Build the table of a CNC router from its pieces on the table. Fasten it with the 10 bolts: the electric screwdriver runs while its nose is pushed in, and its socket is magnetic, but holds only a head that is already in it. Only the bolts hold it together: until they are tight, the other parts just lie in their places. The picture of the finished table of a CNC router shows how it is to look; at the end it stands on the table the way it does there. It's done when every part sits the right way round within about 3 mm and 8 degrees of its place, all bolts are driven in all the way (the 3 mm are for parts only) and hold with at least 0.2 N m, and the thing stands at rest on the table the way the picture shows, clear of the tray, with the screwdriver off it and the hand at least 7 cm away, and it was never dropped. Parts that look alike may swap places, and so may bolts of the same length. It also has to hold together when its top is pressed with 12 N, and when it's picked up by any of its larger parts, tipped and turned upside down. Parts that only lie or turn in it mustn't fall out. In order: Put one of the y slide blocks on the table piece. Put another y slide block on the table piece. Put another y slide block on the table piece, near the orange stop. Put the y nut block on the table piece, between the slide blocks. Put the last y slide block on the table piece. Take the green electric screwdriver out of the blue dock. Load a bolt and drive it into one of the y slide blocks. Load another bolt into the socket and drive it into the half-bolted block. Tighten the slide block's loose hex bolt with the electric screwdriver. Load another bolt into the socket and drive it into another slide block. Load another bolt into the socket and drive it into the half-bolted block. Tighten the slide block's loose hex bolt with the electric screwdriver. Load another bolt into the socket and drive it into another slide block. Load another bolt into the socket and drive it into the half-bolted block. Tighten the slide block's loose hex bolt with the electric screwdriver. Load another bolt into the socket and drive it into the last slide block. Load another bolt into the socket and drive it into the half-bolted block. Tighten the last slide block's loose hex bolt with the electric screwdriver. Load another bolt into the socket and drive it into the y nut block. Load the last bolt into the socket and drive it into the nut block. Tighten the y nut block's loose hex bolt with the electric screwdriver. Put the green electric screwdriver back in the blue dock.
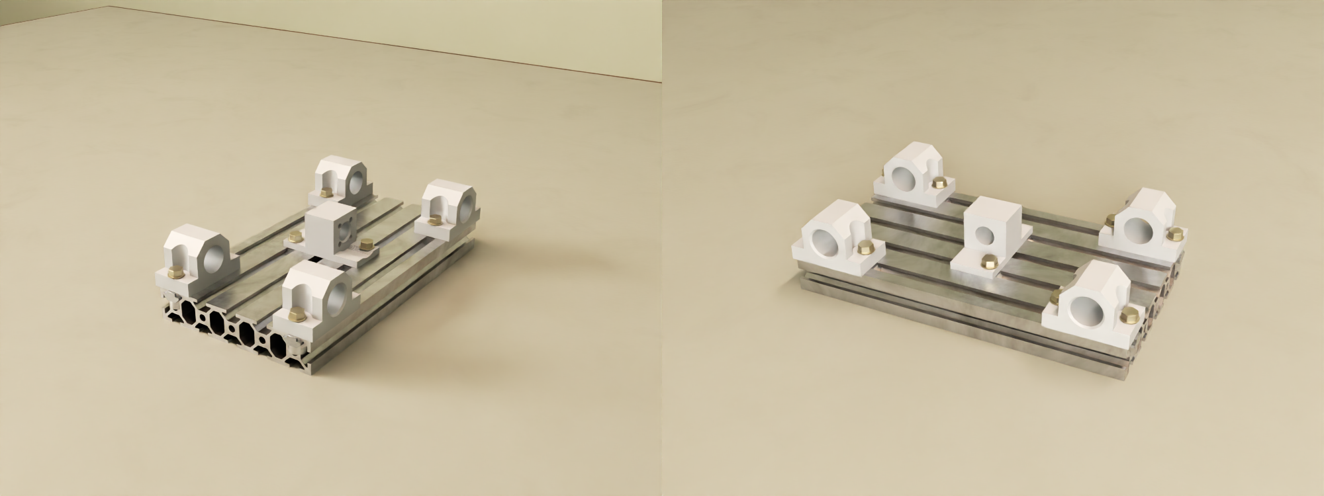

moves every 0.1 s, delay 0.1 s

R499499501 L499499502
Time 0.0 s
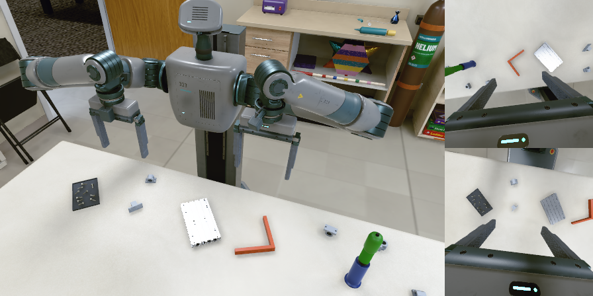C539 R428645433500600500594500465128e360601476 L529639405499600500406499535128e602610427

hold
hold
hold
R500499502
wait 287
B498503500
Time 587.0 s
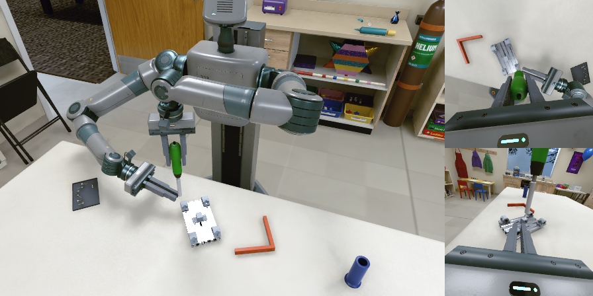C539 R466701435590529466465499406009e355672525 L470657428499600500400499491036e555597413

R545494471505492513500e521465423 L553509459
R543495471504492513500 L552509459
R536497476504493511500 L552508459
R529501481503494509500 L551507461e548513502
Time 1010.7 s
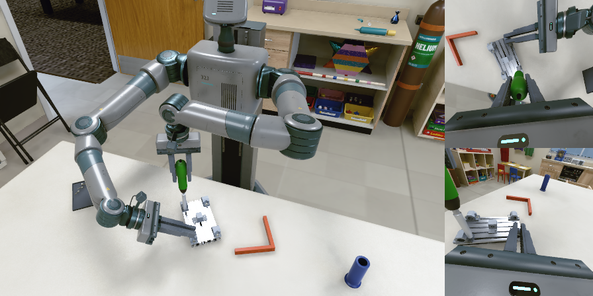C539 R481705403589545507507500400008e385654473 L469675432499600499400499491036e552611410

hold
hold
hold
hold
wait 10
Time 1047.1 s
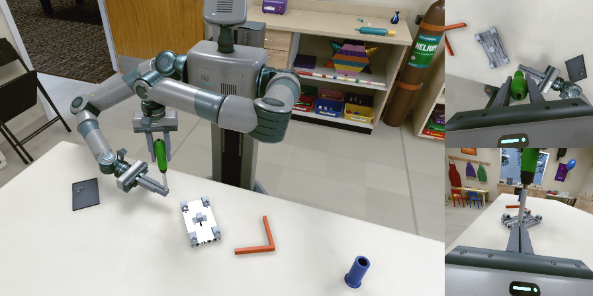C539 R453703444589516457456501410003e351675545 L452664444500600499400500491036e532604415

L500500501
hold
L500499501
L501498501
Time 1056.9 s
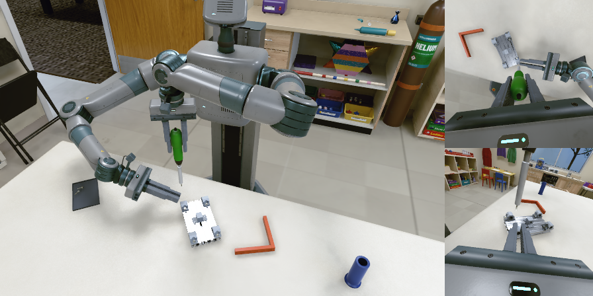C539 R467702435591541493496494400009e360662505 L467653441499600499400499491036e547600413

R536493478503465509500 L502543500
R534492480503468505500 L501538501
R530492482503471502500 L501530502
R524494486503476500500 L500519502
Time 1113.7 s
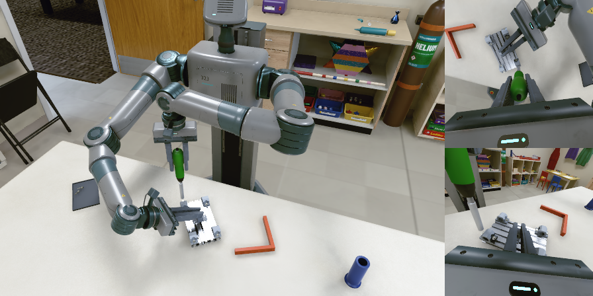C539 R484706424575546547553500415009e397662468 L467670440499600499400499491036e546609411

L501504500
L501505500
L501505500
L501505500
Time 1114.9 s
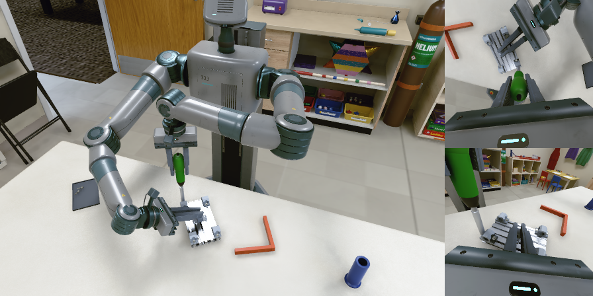C539 R484706424575546547553500415009e397662468 L467675440499600500400499491036e546612410

L500504500
L500504500
hold
hold
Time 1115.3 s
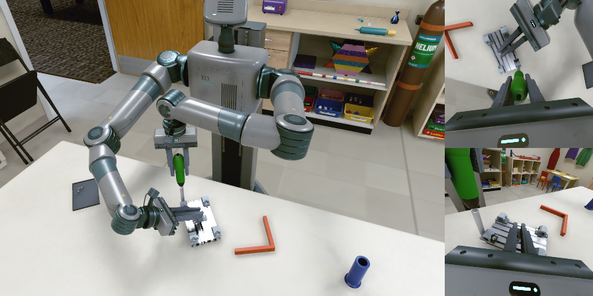C539 R484706424575546547553500415009e397662468 L467676440500600500400500491036e546613410

hold
L501503501
hold
hold
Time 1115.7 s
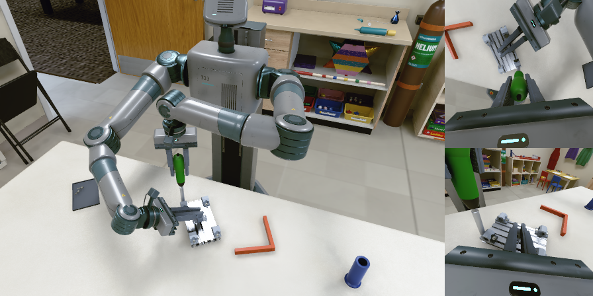C539 R484706424575546547553500415009e397662468 L467676440499600500400499491036e546613410

L501503500
hold
hold
L501503500
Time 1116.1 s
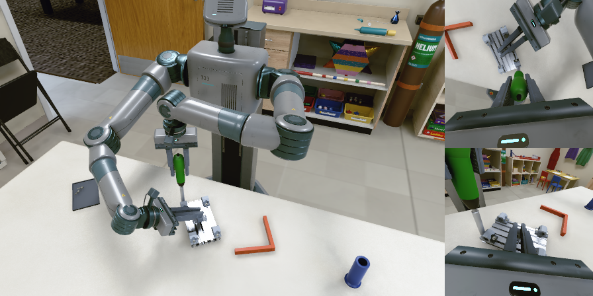C539 R484706424575546547553500415009e397662468 L467676440499600500400499491036e546613410

hold
hold
L500503500
hold
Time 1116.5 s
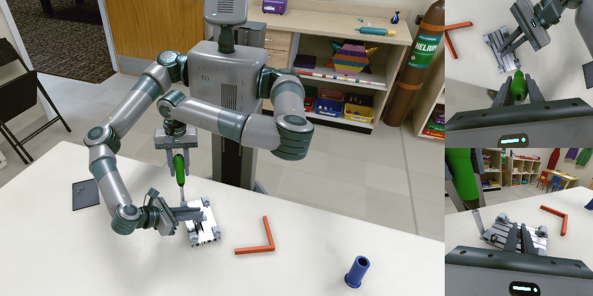C539 R484706424575546547553500415009e397662468 L467676440499600500400499491036e546613410

hold
L501503501
hold
L501503501
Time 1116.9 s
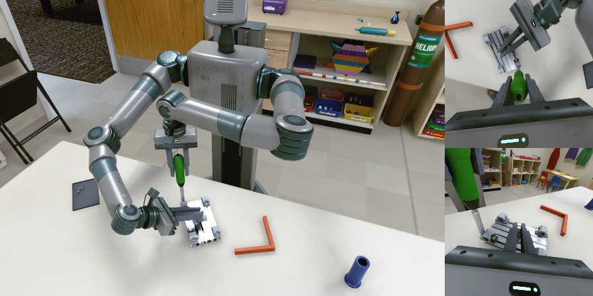C539 R484706424575546547553500415009e397662468 L467676440499600500400499491036e546613410

hold
L501503500
hold
hold
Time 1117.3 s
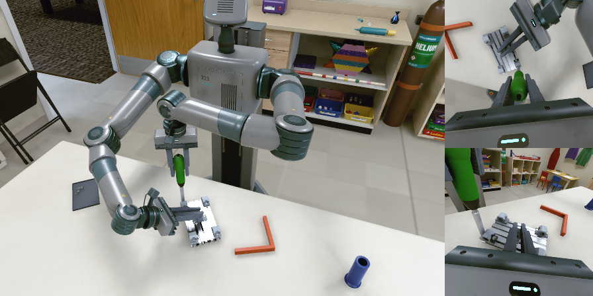C539 R484706424575546547553500415009e397662468 L467676440499600500400499491036e546613410

hold
L500503500
hold
L500503501
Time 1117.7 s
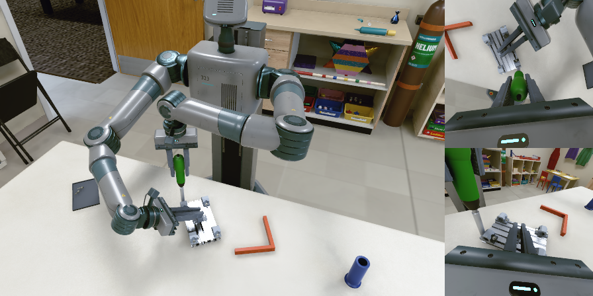C539 R484706424575546547553500415009e397662468 L467677440499600500400499491036e546613410

hold
hold
hold
hold
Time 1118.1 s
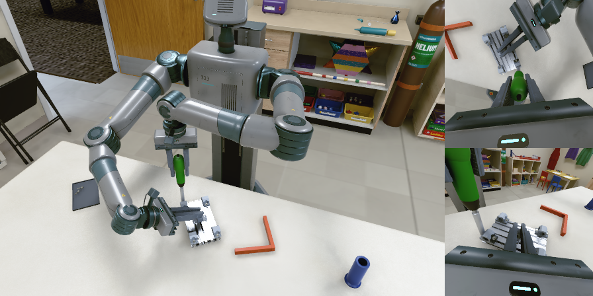C539 R484706424575546547553500415009e397662468 L467677440500600499400500491036e546613410

hold
hold
hold
hold
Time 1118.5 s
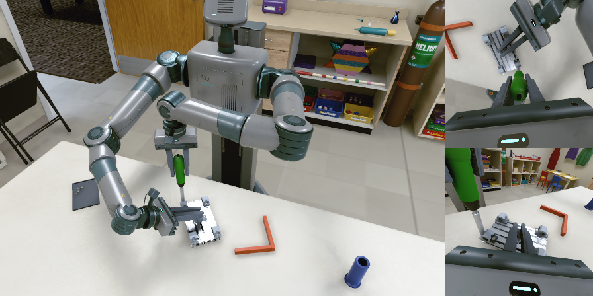C539 R484706424575546547553500415009e397662468 L467677440500600499400500491036e546613410

hold
hold
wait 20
L500503500
hold
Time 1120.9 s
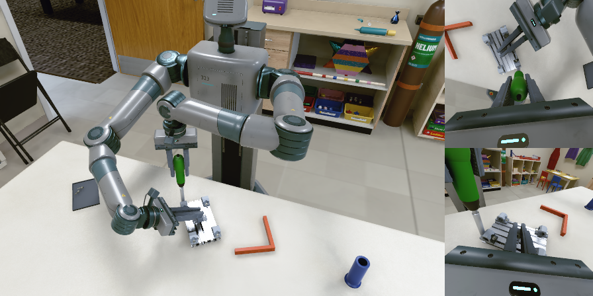C539 R484706424575546547553500415009e397662468 L467677440500600499400500491036e546613410

L500504500
hold
hold
hold
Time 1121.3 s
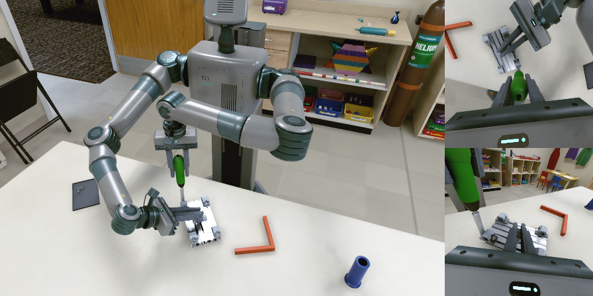C539 R484706424575546547553500415009e397662468 L467677440500600500400500491036e546614410

hold
hold
hold
hold
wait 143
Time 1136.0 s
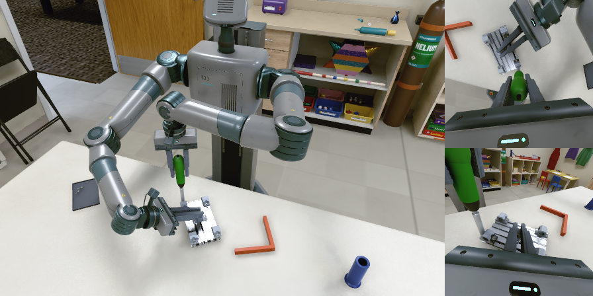C539 R484706424575546547553500415009e397662468 L467677440500600500400500491036e546614410

hold
hold
hold
hold
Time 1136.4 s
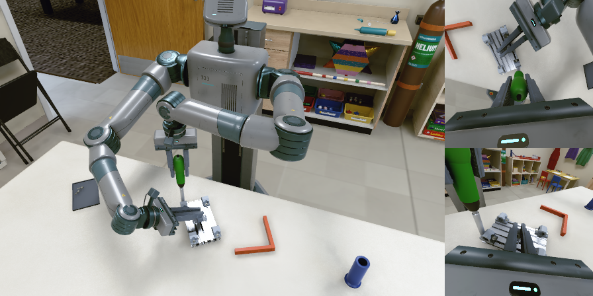C539 R484706424575546547553500415009e397662468 L467677440500600500400500491036e546614410

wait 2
L501501500
L501498500
L501494500
L501489500
L501485499
L502479495
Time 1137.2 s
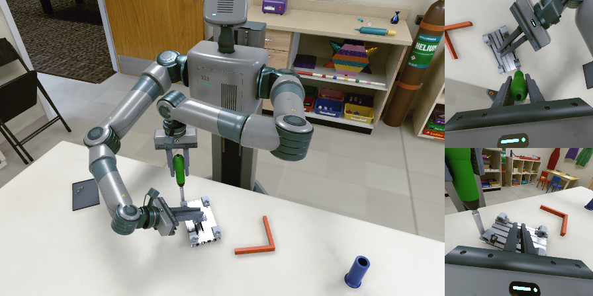C539 R484706423575546547553500415009e397662468 L467675440499600500400499491036e546612410

R501503502 L504481490
L506487482
L508494480
R500504501 L508503483
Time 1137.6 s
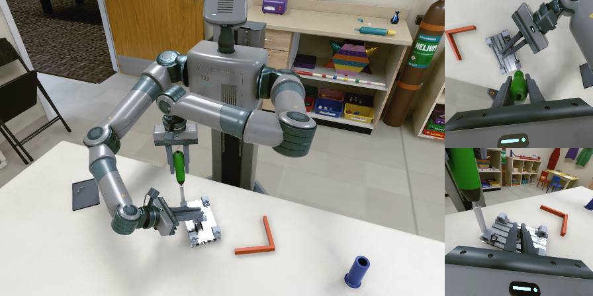C539 R485706424575546547553500415009e397662468 L468670436499600499400499491036e549610410

L506508490
L503509495
L501507498
L500506500
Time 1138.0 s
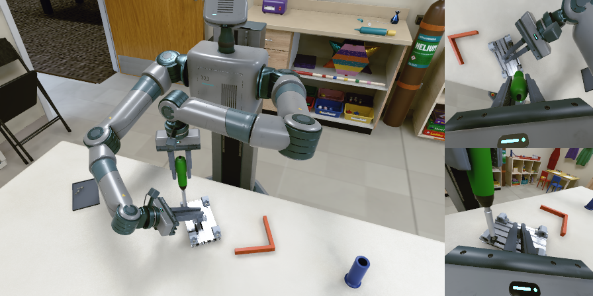C539 R485706424575546547553500415009e397662468 L469673433499600499400499491036e551612410

L500505501
L501505502
L501504502
L501504501
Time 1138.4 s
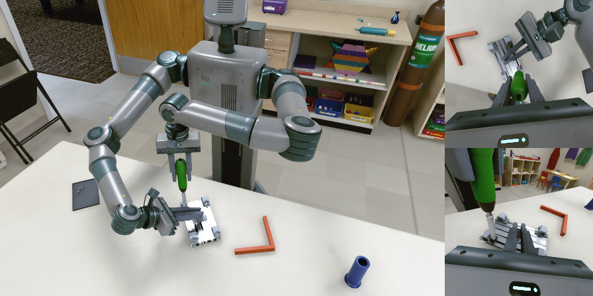C539 R485706424575546547553500415009e397662468 L469675433499600499400499491036e551613409

L500506501
L500506501
Le500502500
L501505501
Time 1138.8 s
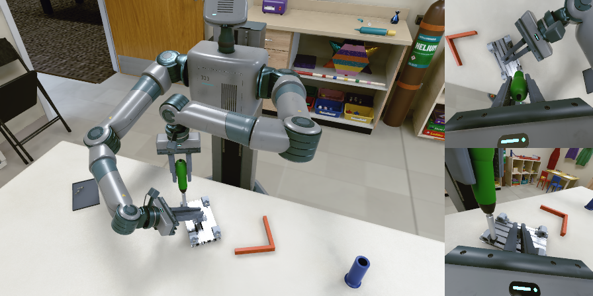C539 R485706424575546547553500415009e397662468 L469676433499600499400499491036e551614409

hold
L501503500
R500503501 L501503500
hold
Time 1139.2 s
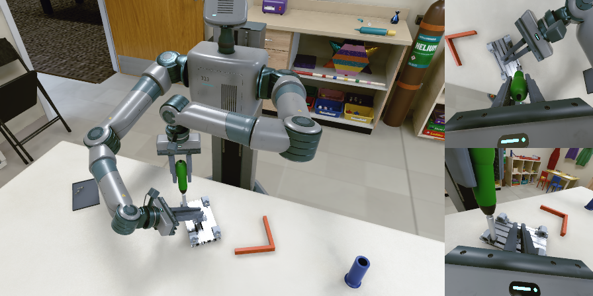C539 R485706424575546547553500415009e397662468 L469676433499600499400499491036e551614409

hold
R500504501
hold
L501503501
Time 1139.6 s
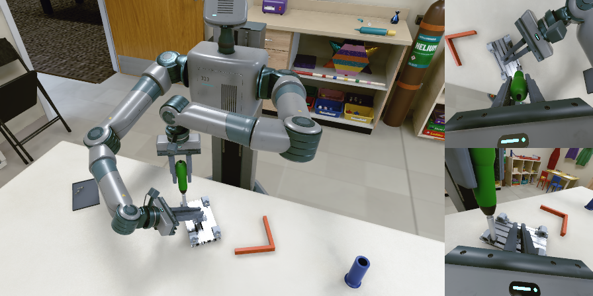C539 R485706424575546547553500415009e397662468 L469676432499600499400499491036e551614409

hold
hold
hold
hold
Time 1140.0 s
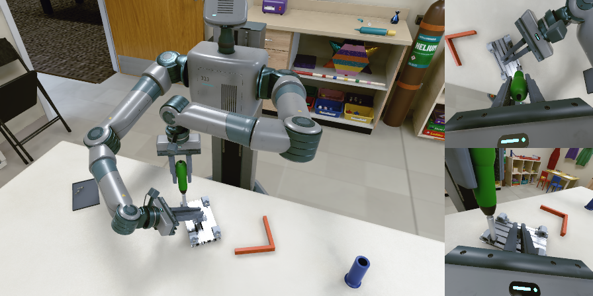C539 R485706424575546547553500415009e397662468 L469676433499600499400499491036e552614409

L500503501
hold
L501503500
hold
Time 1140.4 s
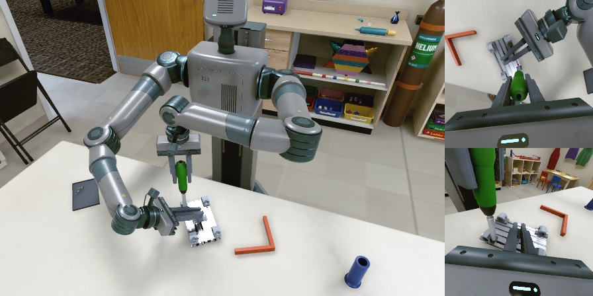C539 R485706424575546547553500415009e397662468 L469677433499600499400499491036e551614409

L501503501
L501503501
hold
hold
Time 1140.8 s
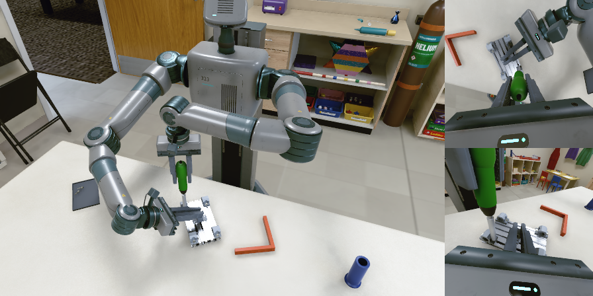C539 R485706424575546547553500415009e397662468 L469677433499600499400499491036e552614409

hold
hold
L501503501
hold
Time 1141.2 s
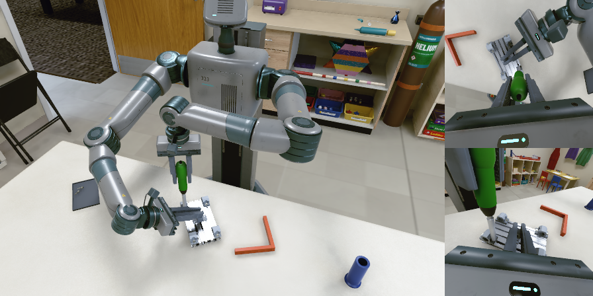C539 R485706424575546547553500415009e397662468 L469677433499600499400499491036e551614409

hold
hold
hold
hold
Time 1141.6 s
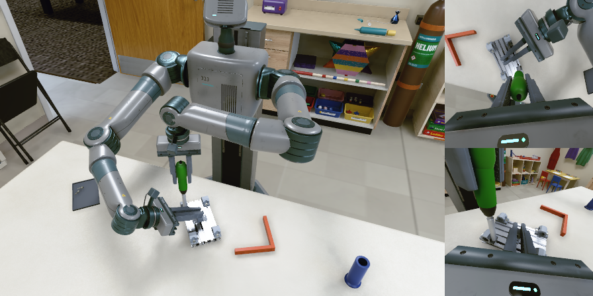C539 R485706424575546547553500415009e397662468 L469677433499600499400499491036e552614409

hold
hold
hold
hold
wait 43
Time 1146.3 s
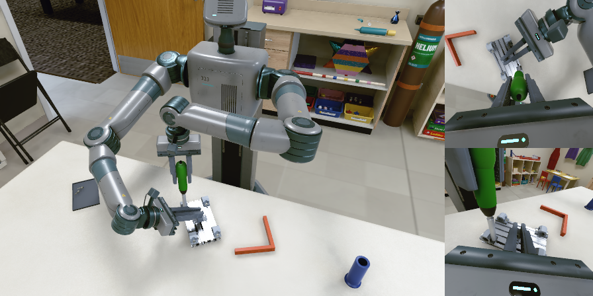C539 R485706424575546547553500415009e397662468 L469677433499600499400499491036e552614409

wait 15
L501500501
L501496500
L501489500
L501482500
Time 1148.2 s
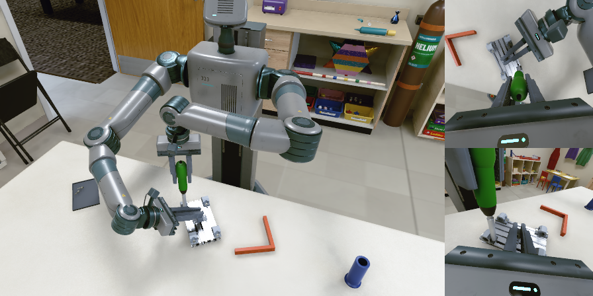C539 R485706424575546547553500415009e397662468 L469676432499600499400499491036e552614409

L501471501
L501464502
L500466502
R500503501 L500472502
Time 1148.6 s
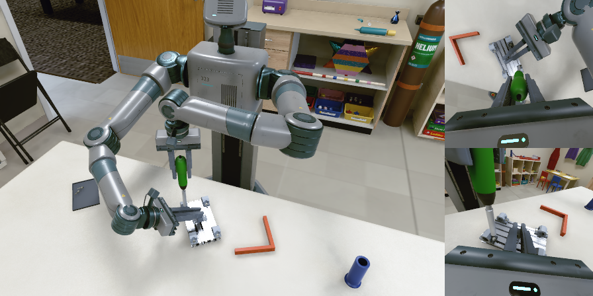C539 R485706424575546547553500415009e397662468 L470667433499600499400499491036e551608410

R500497501 L500482501
R500488501 L500490501
R498476499
R493466495
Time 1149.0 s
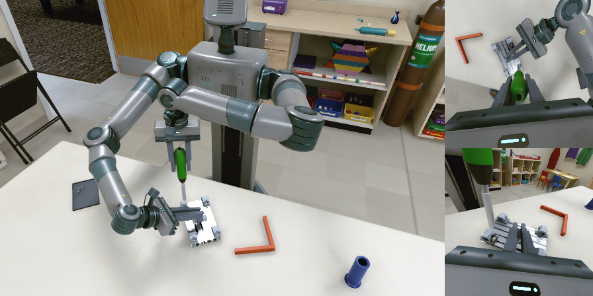C539 R484703423575547547553500415009e396661468 L469663432499600499400499491036e551606411

R479471490
R465482486499500502500
R452494492498501505500
R444502502497501510500
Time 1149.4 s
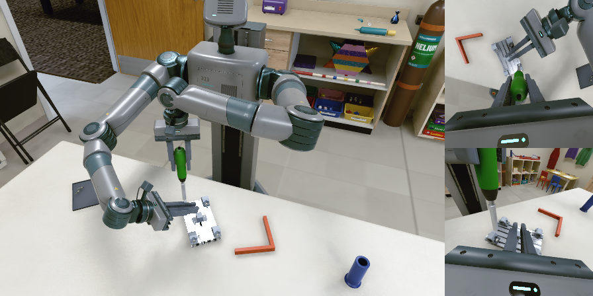C539 R475696420574549546552500415009e393655467 L470663433499600499400499491036e551606411

R438507515496502514500e462480523
R435508523495503516500
R432508528494503517500
R431508529494503518500
